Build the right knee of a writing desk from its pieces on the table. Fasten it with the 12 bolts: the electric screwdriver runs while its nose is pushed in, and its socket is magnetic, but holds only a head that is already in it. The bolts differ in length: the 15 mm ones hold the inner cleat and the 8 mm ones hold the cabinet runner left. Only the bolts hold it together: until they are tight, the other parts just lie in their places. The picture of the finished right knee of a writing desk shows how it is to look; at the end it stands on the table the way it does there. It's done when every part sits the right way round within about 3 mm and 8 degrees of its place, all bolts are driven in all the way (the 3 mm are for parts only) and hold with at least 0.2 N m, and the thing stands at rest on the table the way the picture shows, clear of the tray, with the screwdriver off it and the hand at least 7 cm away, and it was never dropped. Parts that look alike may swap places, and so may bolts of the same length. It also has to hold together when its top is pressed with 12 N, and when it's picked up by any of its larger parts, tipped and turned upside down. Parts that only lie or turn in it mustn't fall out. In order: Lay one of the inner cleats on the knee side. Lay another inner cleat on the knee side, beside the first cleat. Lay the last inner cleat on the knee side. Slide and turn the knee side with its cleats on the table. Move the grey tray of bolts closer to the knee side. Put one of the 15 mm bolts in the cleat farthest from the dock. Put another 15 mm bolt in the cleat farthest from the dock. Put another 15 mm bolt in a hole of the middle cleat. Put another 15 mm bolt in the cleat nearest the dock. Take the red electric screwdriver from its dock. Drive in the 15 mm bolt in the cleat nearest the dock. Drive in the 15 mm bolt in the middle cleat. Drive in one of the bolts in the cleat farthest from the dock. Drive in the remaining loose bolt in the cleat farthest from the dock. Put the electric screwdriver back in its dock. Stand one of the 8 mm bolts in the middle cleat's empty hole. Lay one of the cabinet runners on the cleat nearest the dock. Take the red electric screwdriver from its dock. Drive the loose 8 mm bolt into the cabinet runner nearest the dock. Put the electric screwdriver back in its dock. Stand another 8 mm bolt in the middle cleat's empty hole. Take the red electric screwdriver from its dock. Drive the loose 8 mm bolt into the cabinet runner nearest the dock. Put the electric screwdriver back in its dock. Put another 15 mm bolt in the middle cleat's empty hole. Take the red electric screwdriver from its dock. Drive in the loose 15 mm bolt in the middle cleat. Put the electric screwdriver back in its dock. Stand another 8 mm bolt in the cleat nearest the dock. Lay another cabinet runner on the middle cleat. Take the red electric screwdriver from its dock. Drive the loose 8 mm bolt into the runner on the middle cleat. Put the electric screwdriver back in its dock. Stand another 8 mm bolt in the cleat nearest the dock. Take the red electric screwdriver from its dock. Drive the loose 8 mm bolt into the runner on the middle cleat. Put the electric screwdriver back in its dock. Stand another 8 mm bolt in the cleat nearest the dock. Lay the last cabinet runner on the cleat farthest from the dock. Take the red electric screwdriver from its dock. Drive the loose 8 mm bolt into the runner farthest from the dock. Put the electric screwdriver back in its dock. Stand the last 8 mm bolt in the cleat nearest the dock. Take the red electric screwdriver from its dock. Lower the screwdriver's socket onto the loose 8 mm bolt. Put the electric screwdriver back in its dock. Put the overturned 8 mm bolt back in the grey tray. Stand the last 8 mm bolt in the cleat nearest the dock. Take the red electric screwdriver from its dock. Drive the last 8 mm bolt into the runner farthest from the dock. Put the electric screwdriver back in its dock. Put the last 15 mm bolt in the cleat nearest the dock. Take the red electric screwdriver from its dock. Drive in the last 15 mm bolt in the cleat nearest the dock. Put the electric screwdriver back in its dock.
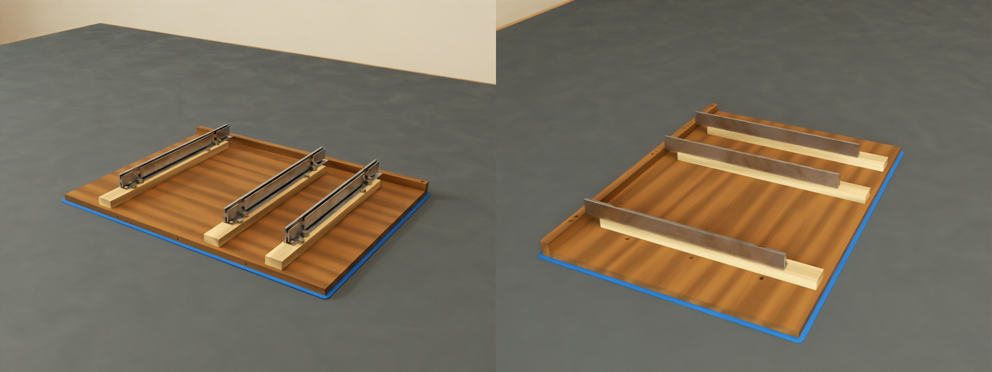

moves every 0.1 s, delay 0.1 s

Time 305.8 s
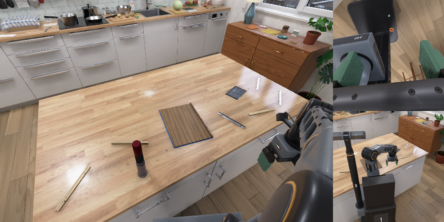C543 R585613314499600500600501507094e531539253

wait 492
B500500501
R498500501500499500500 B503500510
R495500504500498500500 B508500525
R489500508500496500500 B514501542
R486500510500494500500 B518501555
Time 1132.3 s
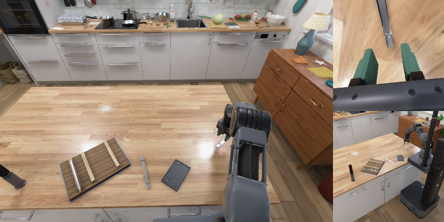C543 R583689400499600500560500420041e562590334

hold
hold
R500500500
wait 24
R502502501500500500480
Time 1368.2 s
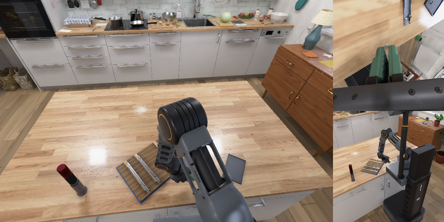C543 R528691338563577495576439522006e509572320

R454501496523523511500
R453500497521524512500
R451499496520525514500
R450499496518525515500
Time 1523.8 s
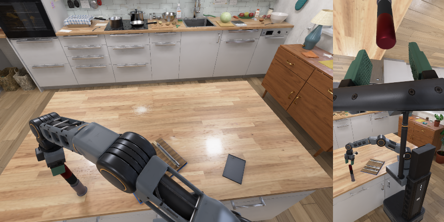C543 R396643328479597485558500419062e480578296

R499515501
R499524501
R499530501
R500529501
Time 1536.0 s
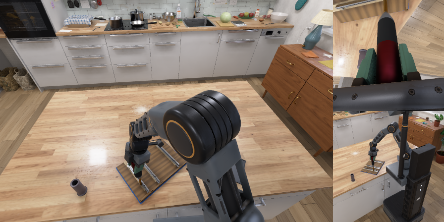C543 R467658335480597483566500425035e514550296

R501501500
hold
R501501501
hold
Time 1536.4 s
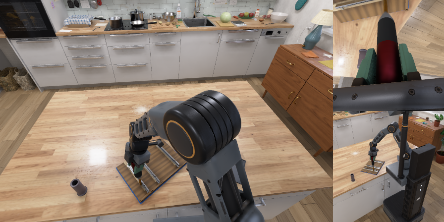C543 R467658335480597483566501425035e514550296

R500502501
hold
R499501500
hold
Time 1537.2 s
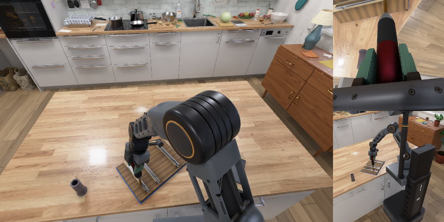C543 R467658335481597483566500425035e514550296

hold
hold
hold
hold
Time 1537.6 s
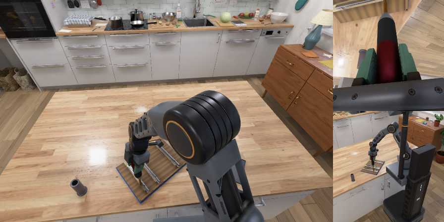C543 R467658335481597483566500425035e514550296

hold
hold
hold
hold
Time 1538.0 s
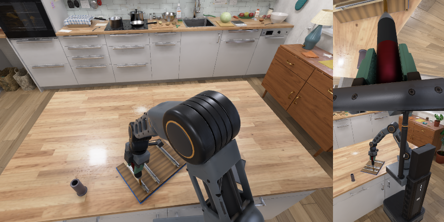C543 R467658335481597483566500425035e514550296

hold
hold
R500500500
R499500499
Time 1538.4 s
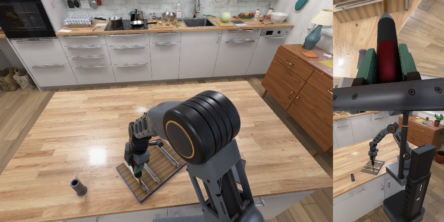C543 R467658335481597483566500425035e514550296

hold
R500500500
hold
R501500501
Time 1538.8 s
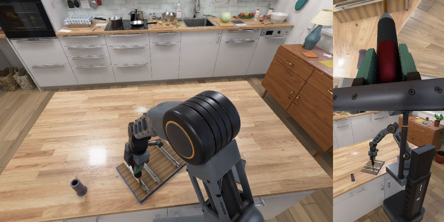C543 R467658335481597484566500425035e514550296

R500500501
R499500501
hold
R499500500
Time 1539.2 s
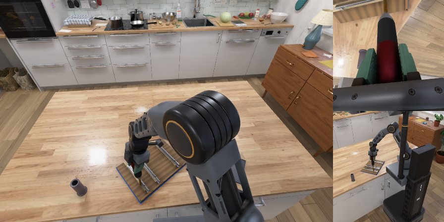C543 R467658335481597483566500425035e514550296

hold
R500500499
R501501499
R501501500
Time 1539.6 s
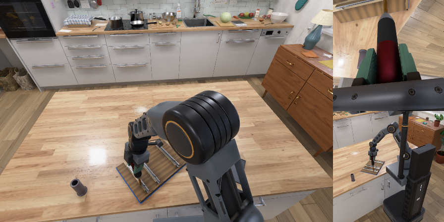C543 R467658335481597483566500425035e514550296

hold
hold
R500501500
hold
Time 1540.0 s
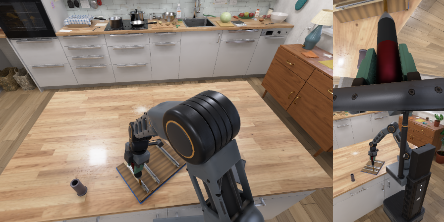C543 R467658335481597483566500425035e514550296

hold
hold
hold
hold
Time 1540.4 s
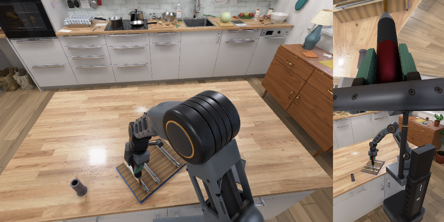C543 R467658335481597483566500425035e514550296

hold
hold
hold
R500497500
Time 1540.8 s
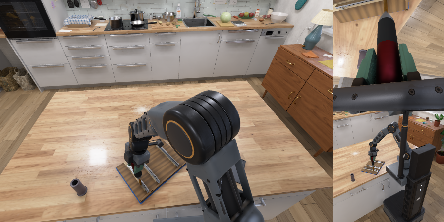C543 R467658335481597483566500425035e514550296

R500492500
R500487500500497500500
R500485501500492500500
R501486503500485500500
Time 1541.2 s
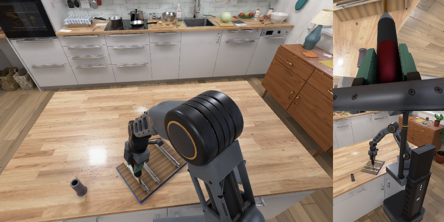C543 R467655335481597483567500426035e515549295

R502486503500478501500
R503489503500476501500
R504495504500478500500
R503503503500485500500
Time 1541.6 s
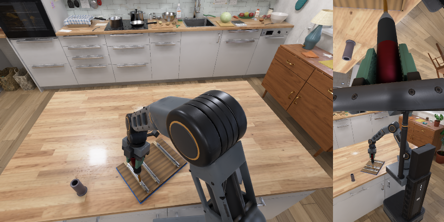C543 R468650336486597478585501448035e515549295

R501509501
R500508500
R500503500
hold
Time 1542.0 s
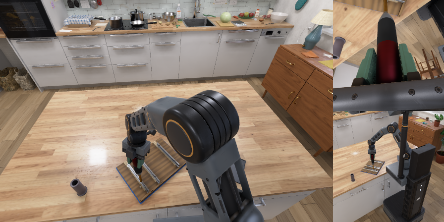C543 R469653337489597476592501460035e514551297

hold
hold
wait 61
R499491500
R497482500
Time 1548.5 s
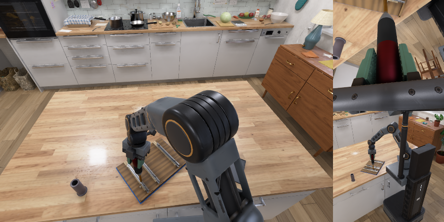C543 R469653337489597476591500460035e514551297

R485479498
R470481496500502500500
R458485494500504500500
R452486493500505500500
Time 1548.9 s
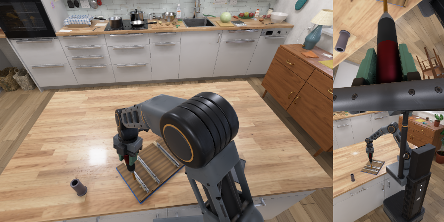C543 R460645336489597477591500458035e513550294

R450487494500505500500
R451489495500506500500
R452489496500507501500
R454486496500507501500
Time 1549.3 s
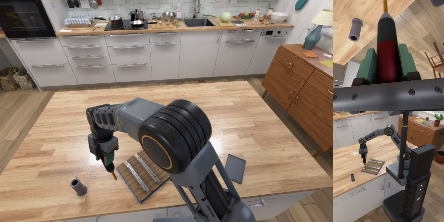C543 R438640333488597478587499450035e504555295

R453485496500507501500
R451486495501506501500
R450485494501506500500
R452484494500506500500
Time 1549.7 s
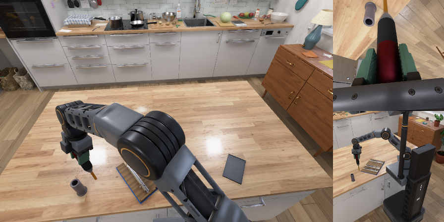C543 R417634331485597479582500442035e494562295

R454489495500504501500
R454496495500503501500
R468506497
R486513499
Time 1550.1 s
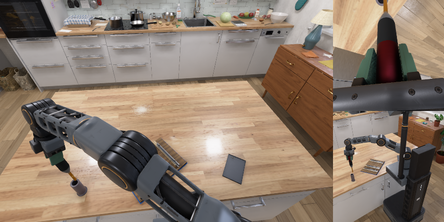C543 R397631328485597480578499437035e480578297

R498509500
R500502500
hold
hold
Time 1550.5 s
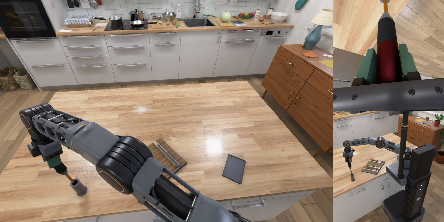C543 R395635328484597480578500437035e477583297

hold
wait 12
R501502500
R501509500
R502515500
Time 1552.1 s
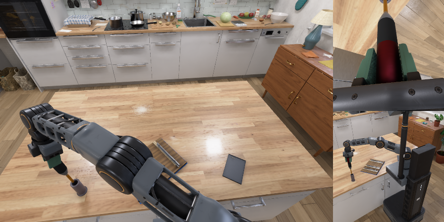C543 R395636328484597480578500437035e477584297

R502520500
R502525501
R502531500
R501531500
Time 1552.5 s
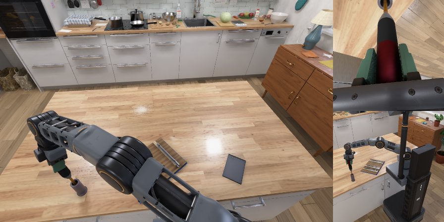C543 R396645328484597480578500437035e477584298

R501524500
R501517501
R501512501
R500510500
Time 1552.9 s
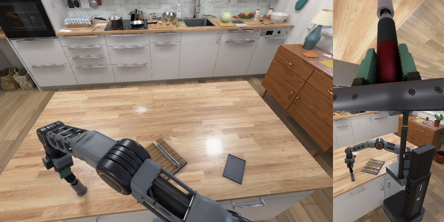C543 R396657328484597480578500437035e476588298

R500509500
R500506500
hold
hold
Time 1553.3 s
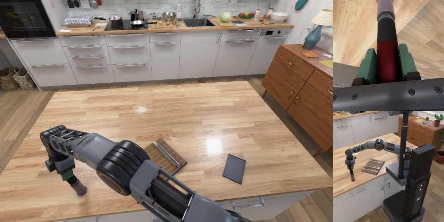C543 R396661328484597480578500437035e475590299

hold
hold
R500500500500500500521
R500501500
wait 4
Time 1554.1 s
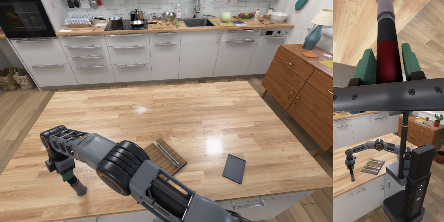C543 R396661329484597480578500437047e475590299

hold
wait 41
R500498500
R500490500
R500479501
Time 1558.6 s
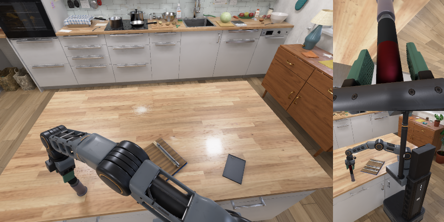C543 R396661328484597480578500437056e475590299

R500469501
R502465502500500500468
R506464504501501500500
R513468509501501499500
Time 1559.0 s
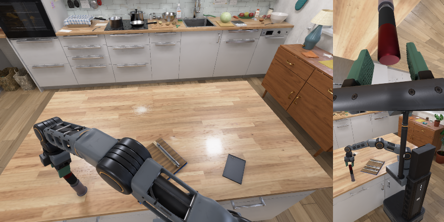C543 R396649329484597480578500437056e477586298

R524476518502501498500
R534488523502502498500
R541504520502503498500
R542518512503503497500
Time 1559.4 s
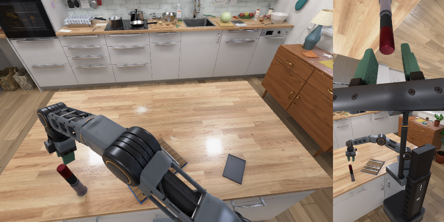C543 R406639336485597483576500435036e484576299

R539530503503503496500
R537536496503503496500
R536538492504503496500
R536538491504503497500
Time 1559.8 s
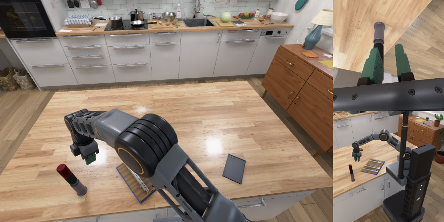C543 R423650338489599488573500432024e491567299

R535538491503503497500
R534538493503503496500
R534539494504503496500
R534538495503503497500
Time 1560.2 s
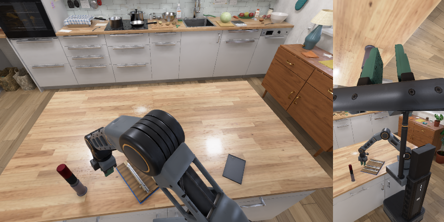C543 R438667335494600494570500429024e493564298

R535539495503502497500
R534538495503502497500
R534537495502502497500
R532533496502502498500
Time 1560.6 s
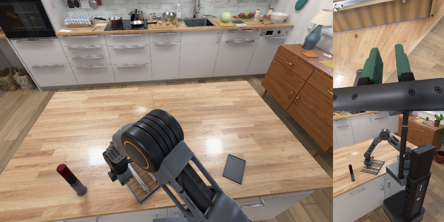C543 R453684332498600499567500426024e493566301

R523524497
R514516498
R506508499
hold
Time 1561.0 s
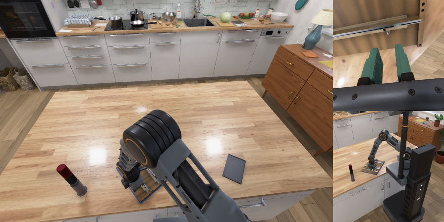C543 R464696331500600500566500425024e492570305

hold
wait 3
R501500500
hold
hold
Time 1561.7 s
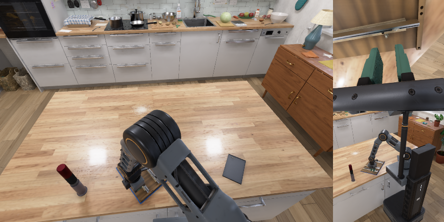C543 R464696331500600500566500425024e492571306

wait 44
R500500500500500500487
R500503500
R501508501
R501511501
R501511502
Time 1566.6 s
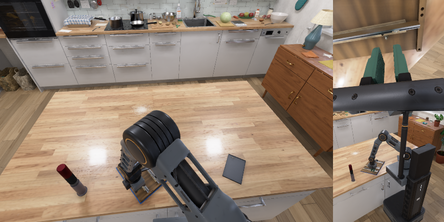C543 R464698331500600500566500425014e492572306

R500509502
R500507502
R500505501
R501504499
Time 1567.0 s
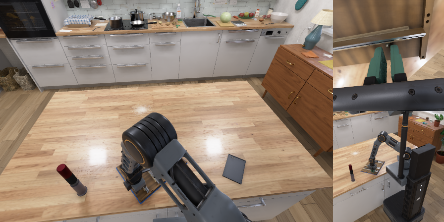C543 R465702332500600500566500425011e491575308

R500504499
R500503499
R500502499
hold
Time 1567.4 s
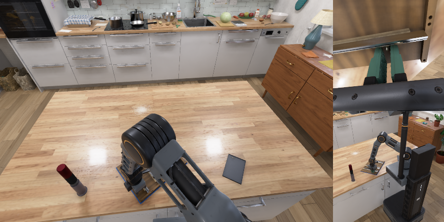C543 R465704332500600500566500425011e490576308

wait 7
R500500500500500500497
hold
R500500500500500500508
R500500500500500500497
